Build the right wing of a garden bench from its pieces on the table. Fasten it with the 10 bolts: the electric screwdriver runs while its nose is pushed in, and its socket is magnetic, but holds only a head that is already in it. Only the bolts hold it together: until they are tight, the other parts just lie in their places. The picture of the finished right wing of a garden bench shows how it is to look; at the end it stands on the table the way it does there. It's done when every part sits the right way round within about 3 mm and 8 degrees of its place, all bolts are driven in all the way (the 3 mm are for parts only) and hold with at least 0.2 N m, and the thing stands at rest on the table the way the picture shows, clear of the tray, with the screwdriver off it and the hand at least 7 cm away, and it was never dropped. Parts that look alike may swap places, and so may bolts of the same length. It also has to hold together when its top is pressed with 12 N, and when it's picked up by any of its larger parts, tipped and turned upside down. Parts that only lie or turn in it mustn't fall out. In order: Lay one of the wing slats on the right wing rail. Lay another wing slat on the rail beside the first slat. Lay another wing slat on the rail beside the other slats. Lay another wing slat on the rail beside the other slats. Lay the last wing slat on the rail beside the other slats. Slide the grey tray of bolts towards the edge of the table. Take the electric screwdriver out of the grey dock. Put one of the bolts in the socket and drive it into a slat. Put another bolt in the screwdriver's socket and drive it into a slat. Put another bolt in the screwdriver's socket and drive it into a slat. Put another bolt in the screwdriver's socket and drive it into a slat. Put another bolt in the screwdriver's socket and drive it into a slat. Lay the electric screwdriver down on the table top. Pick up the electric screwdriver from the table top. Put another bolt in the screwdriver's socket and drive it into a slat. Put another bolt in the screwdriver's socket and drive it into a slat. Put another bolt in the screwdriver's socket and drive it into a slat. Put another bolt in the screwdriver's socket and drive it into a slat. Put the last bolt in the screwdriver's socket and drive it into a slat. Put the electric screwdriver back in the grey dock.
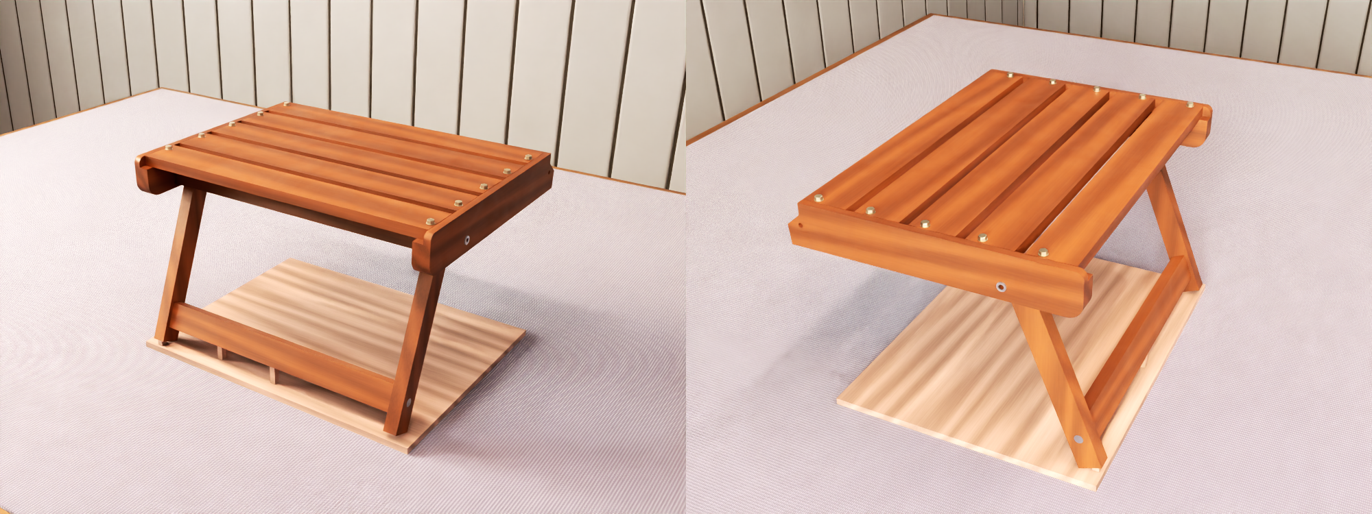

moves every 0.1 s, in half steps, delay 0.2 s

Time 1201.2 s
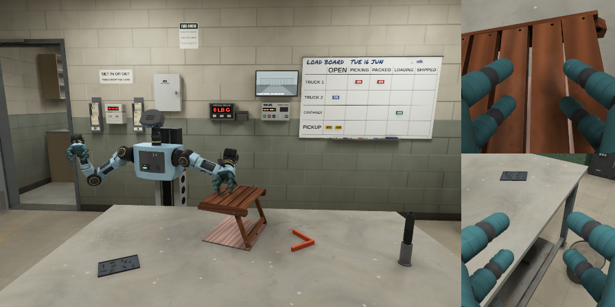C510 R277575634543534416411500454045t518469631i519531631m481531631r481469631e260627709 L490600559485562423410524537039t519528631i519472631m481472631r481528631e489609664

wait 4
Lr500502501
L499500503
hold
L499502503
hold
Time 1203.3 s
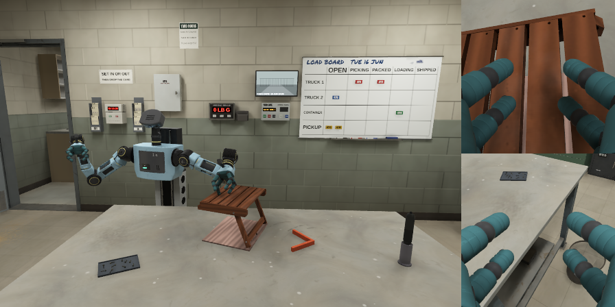C510 R277575634543534416411500454045t518469631i519531631m481531631r481469631e260627709 L489600560485563424410524537039t519528631i519472631m481472631r481528631e489609664

hold
L497500503
hold
hold
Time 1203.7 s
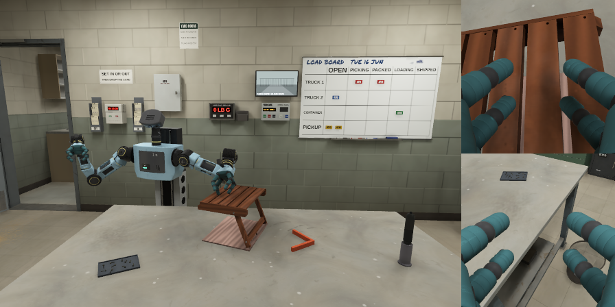C510 R277575634543534416411500454045t518469631i519531631m481531631r481469631e260627709 L489600560485563424410524537039t519528631i519472631m481472631r481528631e489609664

hold
Lr500504500
Le465550458
hold
hold
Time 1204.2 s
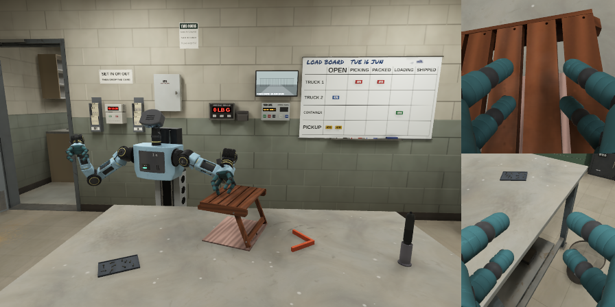C510 R277575634543534416411500454045t518469631i519531631m481531631r481469631e260627709 L488600560485563424410524537039t519528631i519472631m481472631r481528631e488611663

Lr500502501
Lr500501501
Lr500500501
hold
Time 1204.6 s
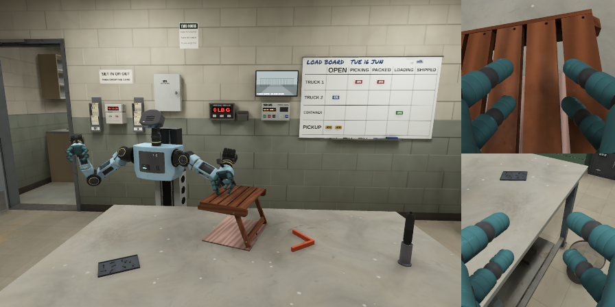C510 R277575634543534416411500454045t518469631i519531631m481531631r481469631e260627709 L488600560485563424410524537039t519528631i519472631m481472631r481529631e485615659

L502502499r500499500
L504500498
L504496498r500499500
L504490500
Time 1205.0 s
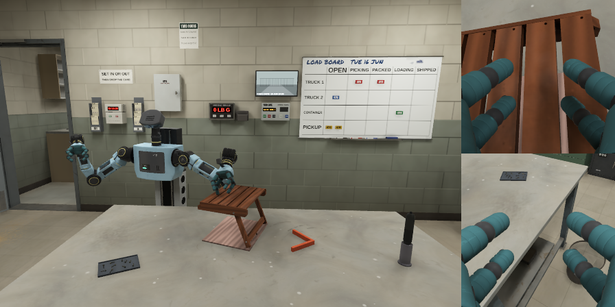C510 R277575634543534416411500454045t518469631i519531631m481531631r481469631e260627709 L488600560485563424410524537039t519528631i519472631m481472631r481529631e485615659

L503478503
L502470506496500502500t500501500i500499500
L500466511493500505500r500501500
L500470520489500511500t500502500i500498500m500498500r500502500
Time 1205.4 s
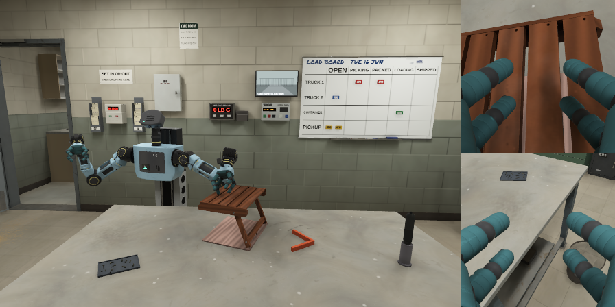C510 R278575634543534416411500454045t518469631i519531631m481531631r481469631e260627709 L489598560485563424410524537039t519528631i519472631m481472631r481528631e485613658

L496478532484502518500
L494484542479502522500t500502500i500498500m500498500r500502500
L493492551474504526500
L493496555473504529500i500498500m500499500
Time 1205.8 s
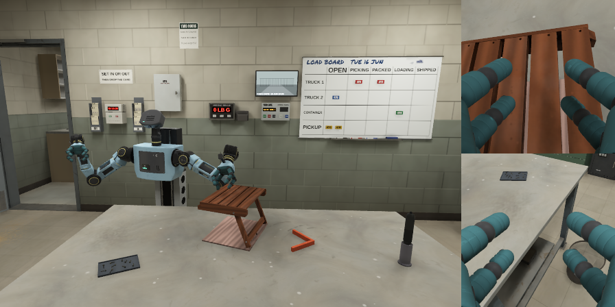C510 R277575634543534416411500454045t518469631i519531631m481531631r481469631e260627709 L489593563480556420409520536042t519530631i519471631m481471631r481529631e483618659

L493498557472504531500m500499500r500501500
L493500557474506532500i500499500
L494500552476506530500
L493500546478506526500
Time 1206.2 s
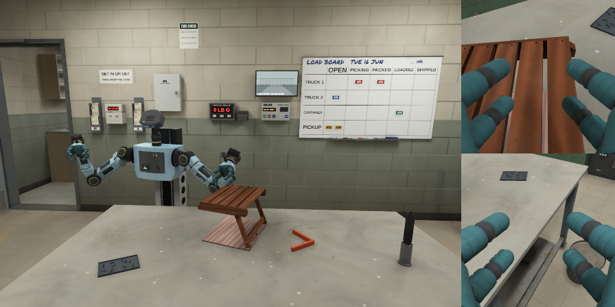C510 R277575634543534416411500454045t518469631i519531631m481531631r481469631e260627709 L487592572471538412407511535045t519531631i519469631m481470631r481530631e476631662

L495498535484506520500
L495498524490504513500
L497498514494502507500
hold
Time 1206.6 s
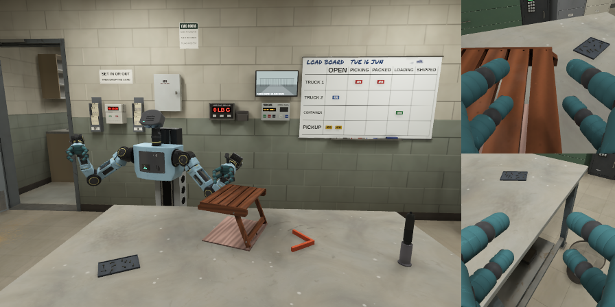C510 R277575634543534416411500454045t518469631i519531631m481531631r481469631e260627709 L486592579464523410407501537045t519531631i519469631m481469631r481531631e470637663

hold
hold
hold
hold
hold
